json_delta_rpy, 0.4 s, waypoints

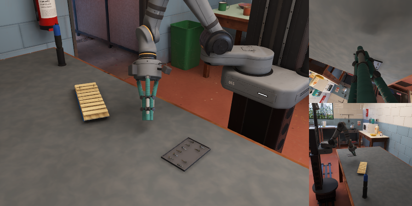R 494 -138 71, 37 41 -83, -55 -63 -55, 10. Base. Camera 1069 501 612, -60 -63 -49, -73 68 1

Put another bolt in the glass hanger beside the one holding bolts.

{"arm": {"position": {"x": 14.5, "y": 115.8, "z": 1.6}, "rotation": {"roll": -11.3, "pitch": 9.8, "yaw": 19.3}}}
